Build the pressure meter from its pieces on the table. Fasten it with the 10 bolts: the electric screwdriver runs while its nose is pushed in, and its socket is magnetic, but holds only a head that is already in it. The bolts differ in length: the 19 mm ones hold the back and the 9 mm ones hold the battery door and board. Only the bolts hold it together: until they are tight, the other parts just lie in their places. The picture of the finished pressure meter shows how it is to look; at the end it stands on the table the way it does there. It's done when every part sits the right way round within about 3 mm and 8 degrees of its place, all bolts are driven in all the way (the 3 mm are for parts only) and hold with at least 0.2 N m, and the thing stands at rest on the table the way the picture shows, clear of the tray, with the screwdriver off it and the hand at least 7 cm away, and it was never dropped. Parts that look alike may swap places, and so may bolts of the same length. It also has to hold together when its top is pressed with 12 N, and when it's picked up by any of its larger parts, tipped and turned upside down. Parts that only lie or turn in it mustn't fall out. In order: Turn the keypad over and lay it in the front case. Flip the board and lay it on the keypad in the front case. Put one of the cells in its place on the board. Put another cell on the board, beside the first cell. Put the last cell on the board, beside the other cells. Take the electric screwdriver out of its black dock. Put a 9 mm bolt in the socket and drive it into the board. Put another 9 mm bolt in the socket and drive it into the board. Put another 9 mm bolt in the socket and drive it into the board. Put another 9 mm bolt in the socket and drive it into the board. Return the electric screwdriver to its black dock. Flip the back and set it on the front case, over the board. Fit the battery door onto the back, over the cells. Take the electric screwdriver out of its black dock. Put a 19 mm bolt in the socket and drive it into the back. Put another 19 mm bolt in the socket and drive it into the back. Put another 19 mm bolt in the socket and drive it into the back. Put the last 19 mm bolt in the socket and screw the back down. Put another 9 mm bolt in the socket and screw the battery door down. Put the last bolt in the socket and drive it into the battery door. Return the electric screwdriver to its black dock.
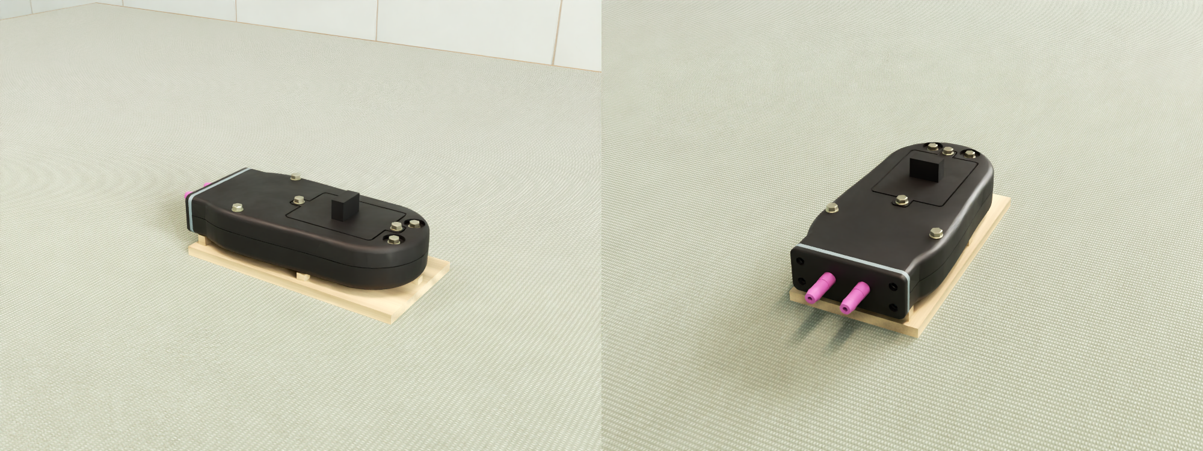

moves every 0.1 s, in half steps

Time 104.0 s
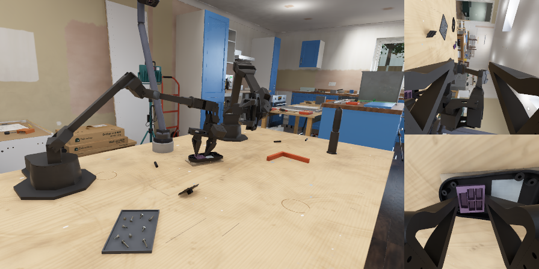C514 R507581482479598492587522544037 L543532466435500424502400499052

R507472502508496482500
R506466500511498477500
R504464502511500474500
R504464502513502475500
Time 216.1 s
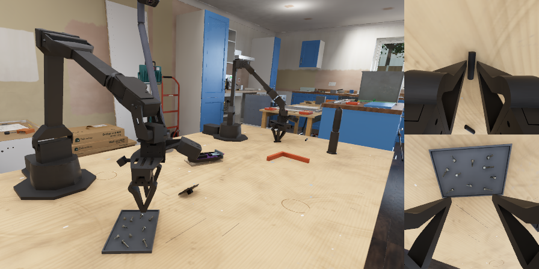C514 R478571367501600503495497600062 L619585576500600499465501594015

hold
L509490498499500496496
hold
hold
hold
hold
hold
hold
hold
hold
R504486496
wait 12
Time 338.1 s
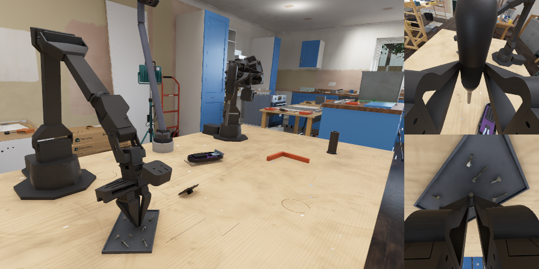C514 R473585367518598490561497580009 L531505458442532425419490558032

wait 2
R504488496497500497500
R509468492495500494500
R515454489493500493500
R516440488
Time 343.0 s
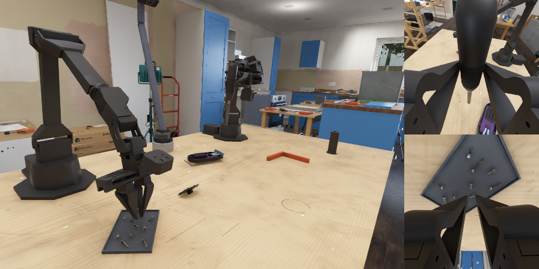C514 R474579366518598490560497580013 L531505458442532425419490558032

R497514503500496500496
R496524504501494501500
R494528505501492501500
R494528503
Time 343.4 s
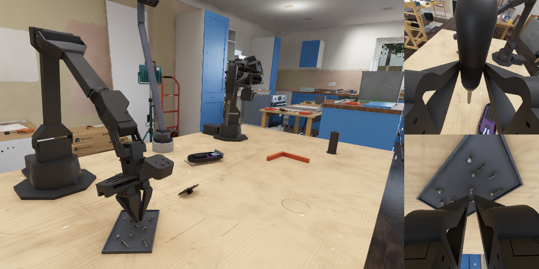C514 R473582367518598491557497582008 L531505458442532425419490558032

R496524501500496500500
R497518500
R499514499
hold
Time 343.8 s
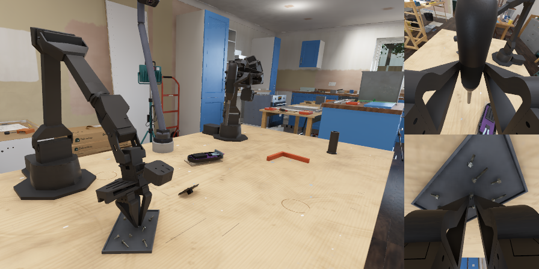C514 R473585367518598492556497583008 L531505458442532425419490558032

hold
R500502500
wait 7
R503492497497500497500
R506482495496500496492
R509478495
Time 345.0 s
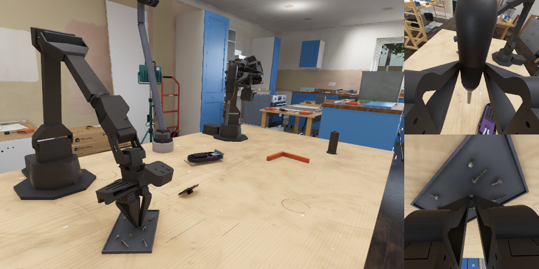C514 R473586367518598492556497583006 L531505458442532425419490558032

R509476495
hold
R510476493496500493500
R510476493
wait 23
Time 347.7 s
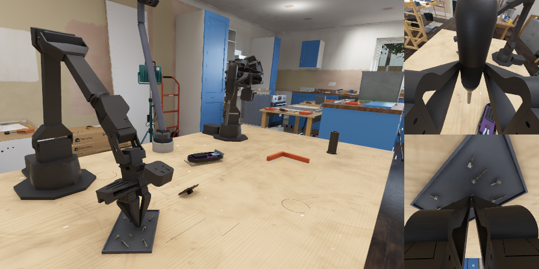C514 R473586367518598492556497583002 L531505458442532425419490558032

hold
R509472492
R513464491
R515452492493498493500
R516434494493496493500
R514420504492490494500
R510412518490480498500
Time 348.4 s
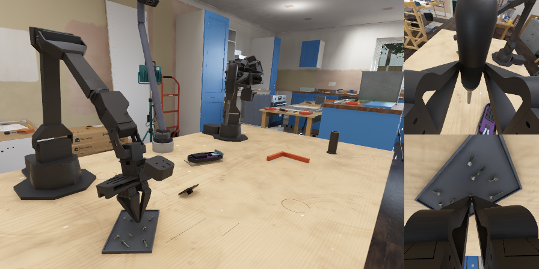C514 R473583368517598492556497583002 L531505458442532425419490558032

R502418538488462505500
R493430558485444513500
R483446574480428520500
R474460585479418524500
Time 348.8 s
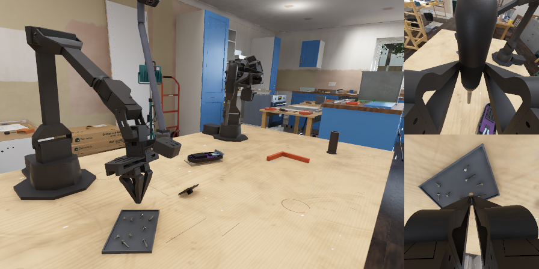C514 R472574375512599491533505594002 L531505458442532425419490558032

R467470589476412527500
R463472584474410528500
R460472576474410528500
R457472566473410530500
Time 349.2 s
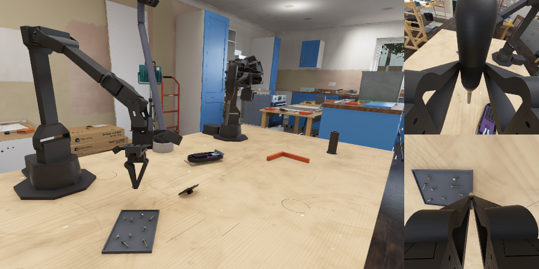C514 R466572389501598482484518597002 L531505458442532425419490558032

R457470557472410528500
R458470549472412528500
R469468541470414527500
R485466535470418524500
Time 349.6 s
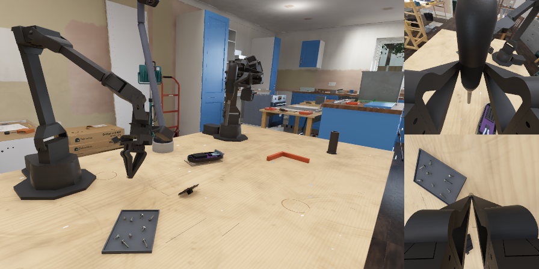C514 R460569397496595468438523575002 L531505458442532425419490558032

R514462533470424521500
R546460534472430517500
R579458537472436514500
R608458543474442510500
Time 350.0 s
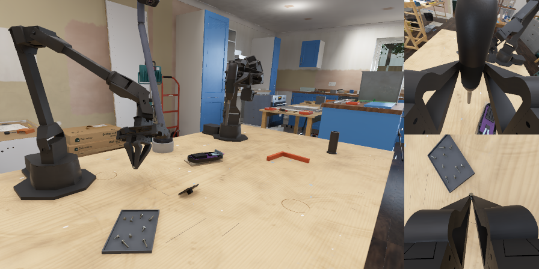C514 R462565401500589455414523545002 L531505458442532425419490558032

R620458551474446507500
R627460558474448507500
R627460567474448504500
R623464578474450504500
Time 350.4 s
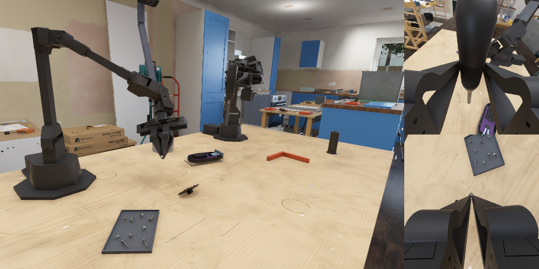C514 R481559410511582444403521512002 L531505458442532425419490558032

R618466587474450504500
R615468596473452503500
R608470602473452503500
R603470609472454501500
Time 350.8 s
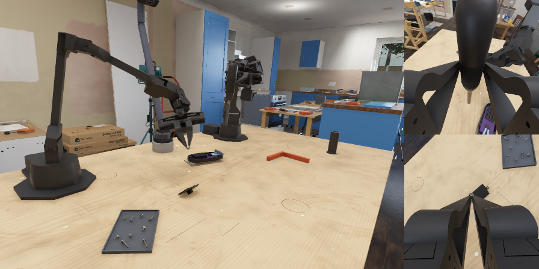C514 R498556423524574437403517483002 L531505458442532425419490558032

R593472616473456500500
R588474623472456498500
R579476628472458498500
R570478633470458497500
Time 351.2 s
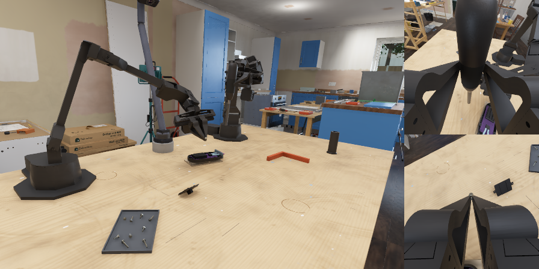C514 R511554441538565434410511459002 L531505458442532425419490558032

R560480634472460496500
R552482633473462494500
R544484619476466494500
R540486596479472495500
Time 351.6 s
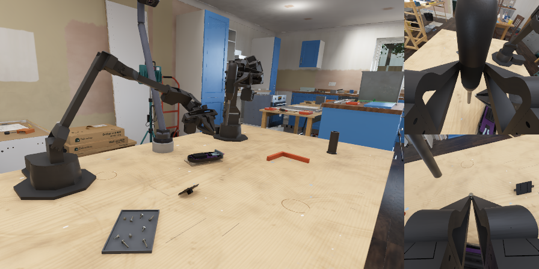C514 R519553458550557434419504442002 L531505458442532425419490558032

R539486562486480494500
R541486525492488494500
R543486497
R542486481
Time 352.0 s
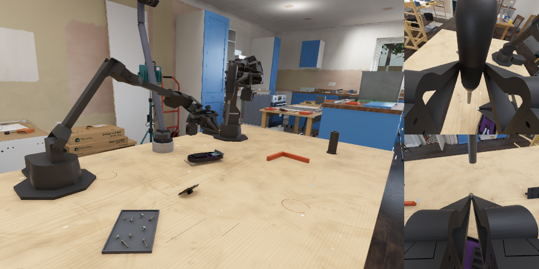C514 R524554467557551436426499433002 L531505458442532425419490558032

R537486475
R530484479
R522482486
hold
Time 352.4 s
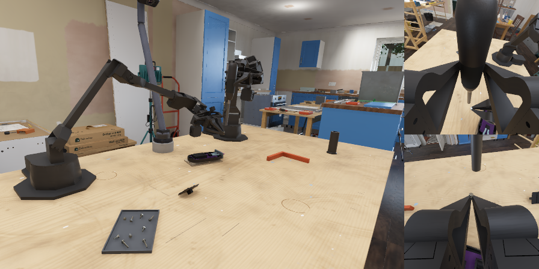C514 R528554464557551436426499433002 L531505458442532425419490558032

R511478498
R506470500502500493500
R504468502
R504468502
hold
R504468502
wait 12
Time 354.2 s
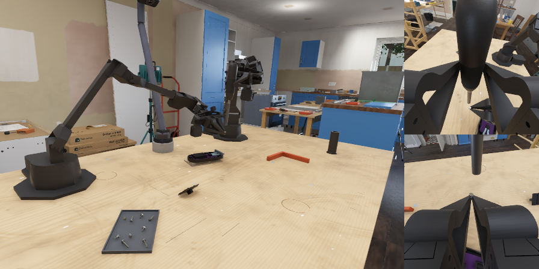C514 R529554463558550436426499433002 L531505458442532425419490558032

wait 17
L498462507
L500472506494500503500
L504482504496500504500
L507490505498500507500
L511498506501500510500
L514504506502500511500
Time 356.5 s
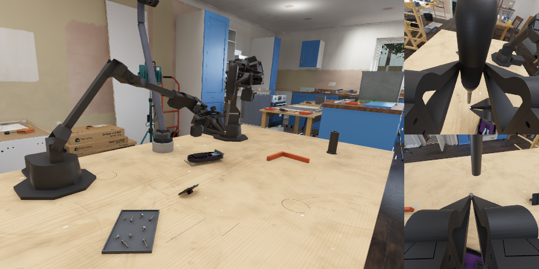C514 R529554463558550436426499433002 L532506458441531425420488558032

L517506507502498514500
L518504508501498513500
L518502508501498513500
L512500508
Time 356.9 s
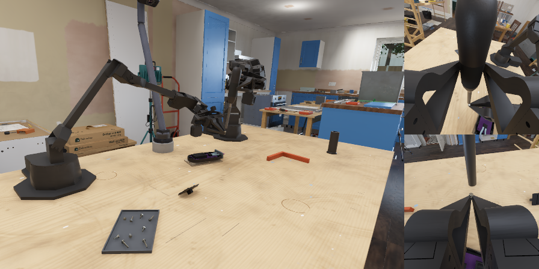C514 R529554463558550436426499433002 L534509459440530426420483558032

L508498506500500508500
L504496504
hold
L503490503
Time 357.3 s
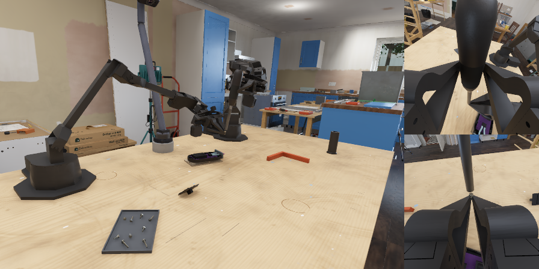C514 R529554463558550436426499433002 L535510459439529426421480558032

hold
hold
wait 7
L500482503
L497470508493500501500
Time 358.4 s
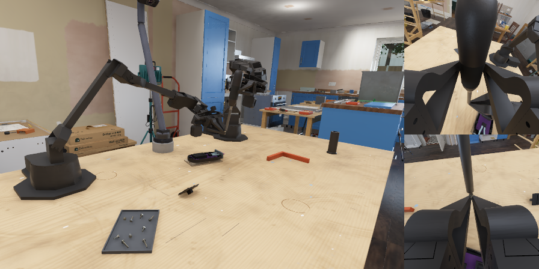C514 R529554463558550436426499433002 L535511459439529426421480557032

L493456517489500502500
L493460517
L494466514490498501500
R503468500 L495472510493498501500
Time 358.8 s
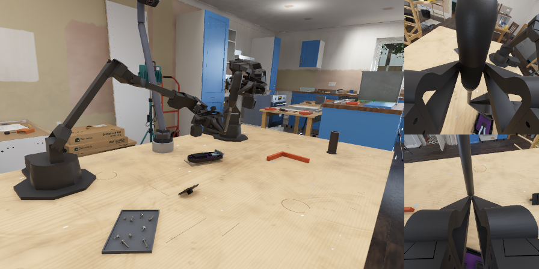C514 R529554463558550436426499433002 L535512459439529426421479557032

R504464499503500492500 L495478507494500500500
R506462497 L494484505497500500500
R507458496502498490500 L493490504
R507452493503496489500 L491488502497504500500
R506444492502492487500 L491484502496508501500
R506440492504484486500 L490482504493518501500
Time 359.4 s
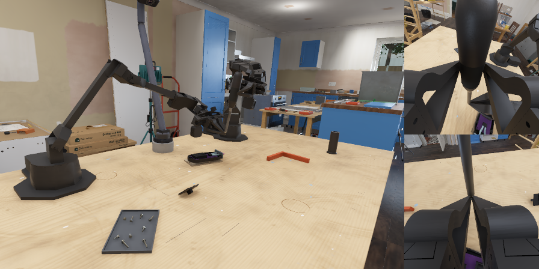C514 R529555463559550436427499432002 L535513459439529426421481558032

R505434490505474485500 L488478505491528502500
R506432489507464483500 L487476504490538504500
R506432489507456483500 L487478504490544504500
R506434489507452483500 L488480505490548504500
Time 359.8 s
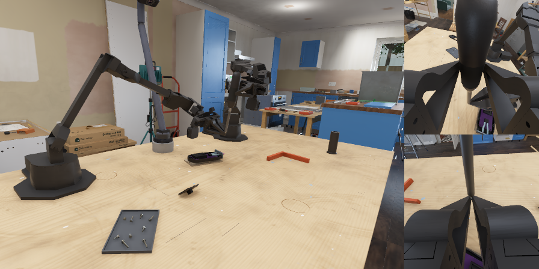C514 R529554463569550447439501421002 L534512460427527437432483571032

R506434492507452483500 L487482506490550504500
R506436492507450483500 L487482506489552502500
R505436493507450483500 L487482509489552502500
R505436493505452485500 L488482508489550502500
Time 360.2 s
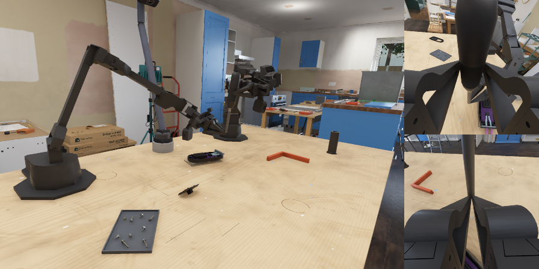C514 R530554462581549468461504408001 L533512461413524457453486587032

R504438496505456485500 L487482509489544502500
R503440495504466486500 L482482510489536499500
R503442495504476486500 L477480513490526495500
R502444493 L471464518488516492500
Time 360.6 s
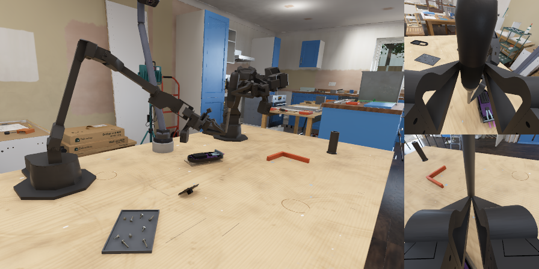C514 R530553462587548485481505402001 L532512462406523474471490595032

R502446490503494489500 L467450526486508491500
R502450485505500490500 L470446527
R502448482 L476442527490504495500
R504448480505504490500
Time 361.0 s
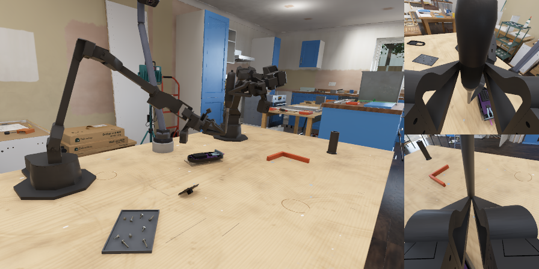C514 R530553462587547488484505401001 L530512463407527476474493596032

hold
hold
hold
hold
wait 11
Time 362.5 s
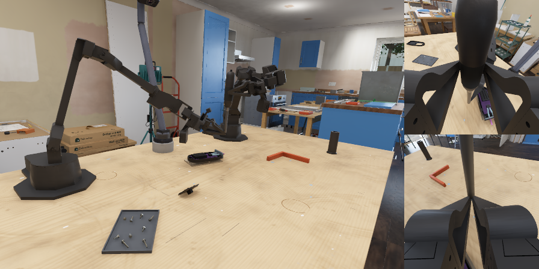C514 R530553462587547488484505401001 L529512463407528477474494596032

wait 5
R505454482
R505460490503502492500 L491450516494500503500
R504468499503500495515 L495456510491500502500
R504470502 L497458508
hold
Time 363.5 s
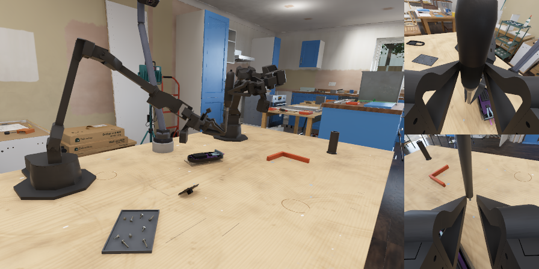C514 R530553462587548488483505402016 L529512463407528477474493596032

hold
hold
hold
hold
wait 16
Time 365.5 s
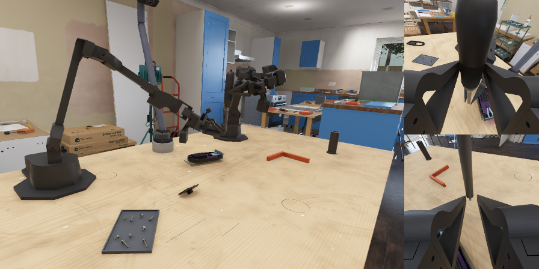C514 R530553462587548488483505402016 L529512463407528477474494596032

hold
hold
hold
hold
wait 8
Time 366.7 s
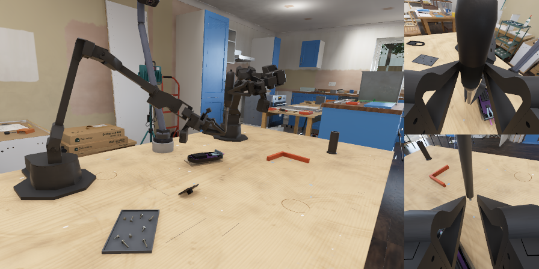C514 R530553462587548488483505402016 L529512463407528477474494596032

hold
hold
hold
hold
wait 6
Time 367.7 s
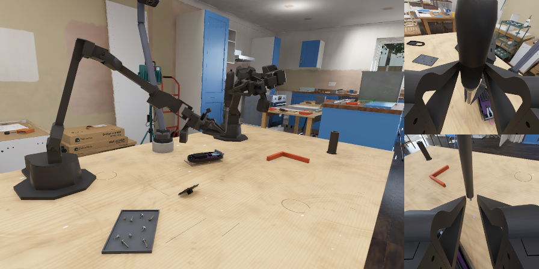C514 R530553462587548488483505402016 L529512463407527477474494596032

hold
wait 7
R500470503 L497456508
R484466503 L495442512489500502500
R466462504503500492500 L495426515487500501500
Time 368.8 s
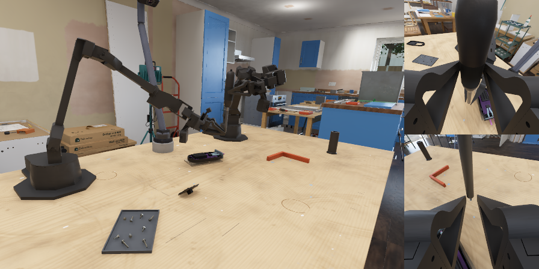C514 R530553462587548488484505401016 L529512463407527477474493596032

R450460504 L492416518484500501500
R443456505 L492410521
R446458505503500492500 L487418525486500502500
R449462506 L484428530489496502500
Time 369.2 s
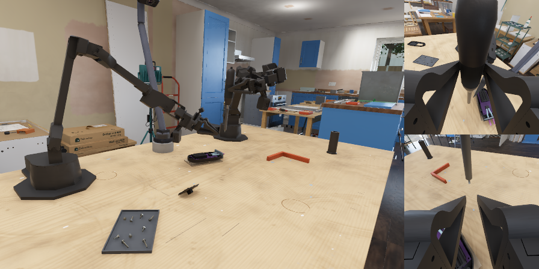C514 R522553463587547488483506402016 L529509463407527476473493596032

R440466505503502495500 L478434541491492502500
R425468503503504495484 L472444552496486504500
R413466489503512495500 L465454569498482504500
R407466468503522495500 L461462583498478504500
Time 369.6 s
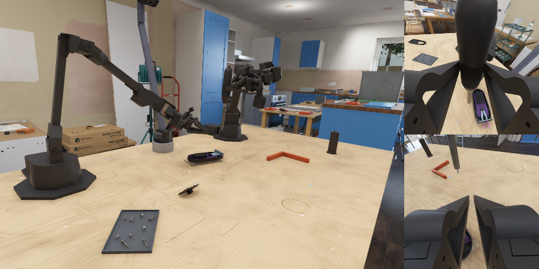C514 R512553464587548486481505402002 L527509467408527472468490594032

R411464440503538497500 L462476593500476503500
R414464416501552499500 L466490594501472501500
R416468400500562503500 L474508579501468499500
R419472398498566507500 L481524557499464496500
